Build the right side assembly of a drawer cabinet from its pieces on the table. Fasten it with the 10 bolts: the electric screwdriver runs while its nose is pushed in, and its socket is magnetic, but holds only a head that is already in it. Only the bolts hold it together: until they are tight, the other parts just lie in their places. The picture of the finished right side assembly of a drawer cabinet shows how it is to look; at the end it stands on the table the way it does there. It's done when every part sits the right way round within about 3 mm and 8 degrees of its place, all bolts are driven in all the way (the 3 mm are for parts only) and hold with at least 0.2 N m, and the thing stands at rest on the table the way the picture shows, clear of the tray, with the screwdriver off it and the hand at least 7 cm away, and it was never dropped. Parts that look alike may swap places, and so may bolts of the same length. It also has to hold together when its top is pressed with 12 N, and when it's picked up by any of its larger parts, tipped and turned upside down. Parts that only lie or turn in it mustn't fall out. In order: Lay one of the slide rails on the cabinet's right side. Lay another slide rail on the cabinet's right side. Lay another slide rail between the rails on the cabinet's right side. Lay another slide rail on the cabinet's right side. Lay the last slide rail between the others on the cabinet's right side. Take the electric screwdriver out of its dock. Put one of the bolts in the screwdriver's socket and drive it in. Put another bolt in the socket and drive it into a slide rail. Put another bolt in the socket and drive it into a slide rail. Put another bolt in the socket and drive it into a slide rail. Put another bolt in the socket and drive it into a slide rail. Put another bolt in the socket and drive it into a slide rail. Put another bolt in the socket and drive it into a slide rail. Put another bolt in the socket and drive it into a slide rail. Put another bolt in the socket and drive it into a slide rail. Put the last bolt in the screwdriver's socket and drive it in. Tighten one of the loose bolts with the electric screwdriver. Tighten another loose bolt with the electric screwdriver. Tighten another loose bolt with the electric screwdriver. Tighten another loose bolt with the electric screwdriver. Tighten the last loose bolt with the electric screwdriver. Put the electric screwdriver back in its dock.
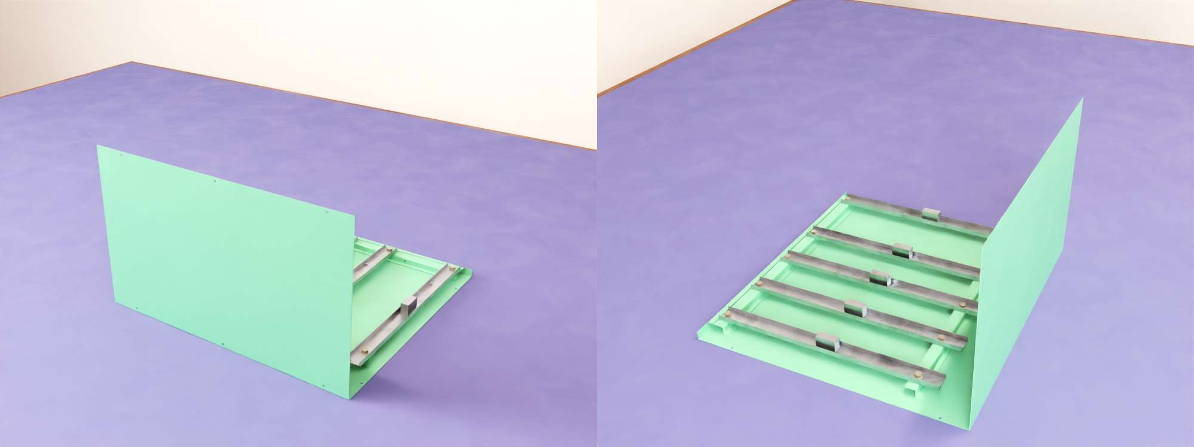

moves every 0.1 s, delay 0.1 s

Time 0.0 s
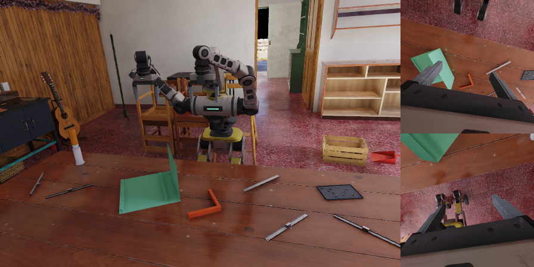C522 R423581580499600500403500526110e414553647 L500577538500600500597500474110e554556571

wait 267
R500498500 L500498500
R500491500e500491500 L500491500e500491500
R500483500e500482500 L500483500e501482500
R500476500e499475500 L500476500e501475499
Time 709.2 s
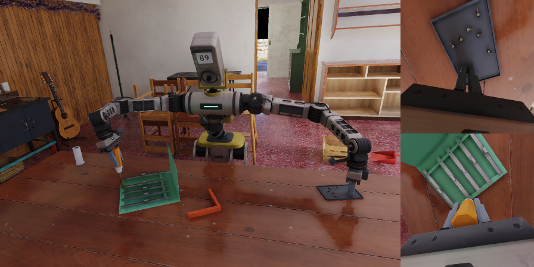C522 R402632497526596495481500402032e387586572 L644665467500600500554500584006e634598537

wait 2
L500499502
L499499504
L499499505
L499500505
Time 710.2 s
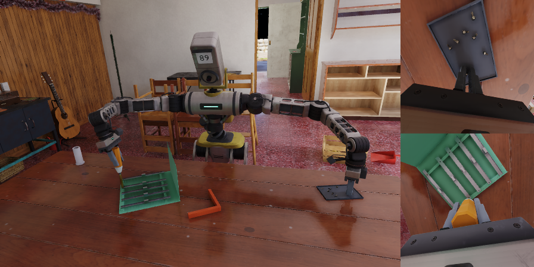C522 R402632497526596495481500402032e387586572 L644665469500600500554500584012e635596539

hold
hold
L500496500
L501492499
L507492495
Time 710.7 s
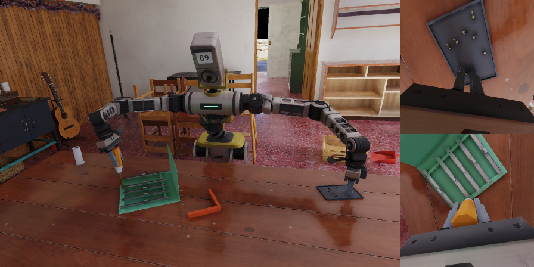C522 R402632497526596495481500402032e387586572 L644664469500600500554500584011e635596539

L512496492500501500500
L509499494
L504500498
hold
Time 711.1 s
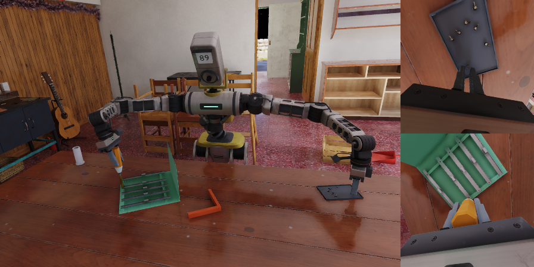C522 R402632497526596495481500402032e387586572 L647662466500600500555500584011e634598537

L500501500500500500503
hold
L501500500500500500495
hold
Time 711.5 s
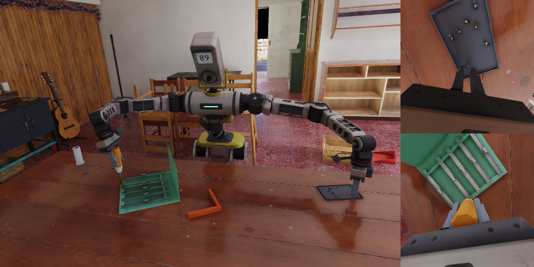C522 R402632497526596495481500402032e387586572 L648662466500600500555500584014e634598537

hold
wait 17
L500503500
L500505499
L500505499
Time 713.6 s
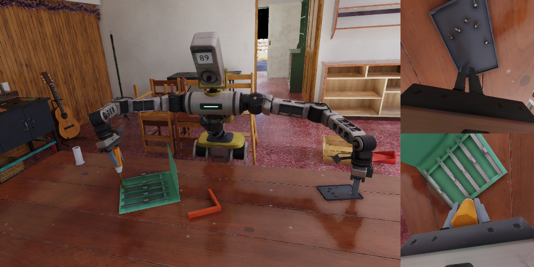C522 R402632497526596495481500402032e387586572 L648663466500600500555500584009e634599537

L501503499
L501503500
L500504500
L500504500
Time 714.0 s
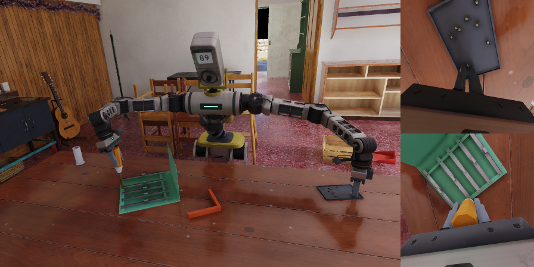C522 R402632497526596495481500402032e387586572 L648664466500600500555500584009e633599536

L500504499
L501504499
L500501500
hold
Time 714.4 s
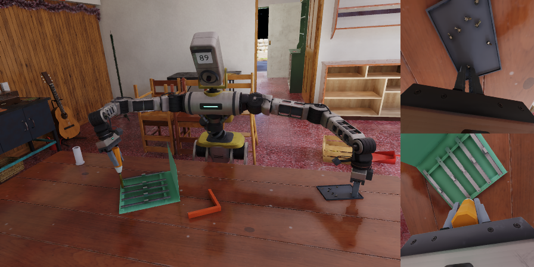C522 R402632497526596494481499402032e387586572 L648665466500600500555500584009e633600536

hold
hold
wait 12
L500501500500500500491
R502499501499500502500
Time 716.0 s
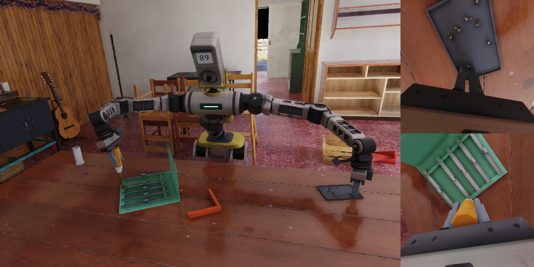C522 R402632497526596495481500402032e387586572 L648665466500600500555500584002e633600536

R506500502498500505500 L500501500
R510501503498500510500
R514502504497500514500
R516503505496500516500
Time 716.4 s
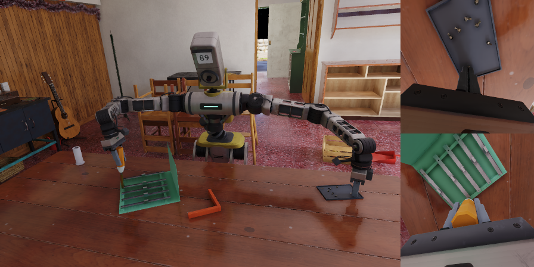C522 R405632498515598492481495402032e387585574 L648665466500600500555500584002e633600536

R516504505495500516500
R516504505496500516500
R516505504496500516500
R514504503496500513500
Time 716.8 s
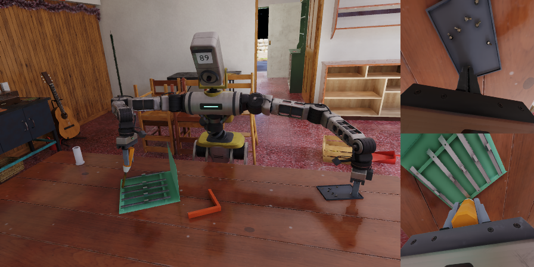C522 R413634500491598485484484403032e387584574 L648665466500600500555500584002e633600536

R510501502497500509500
R507497502498500505500
R506495502
R507493501501500498500
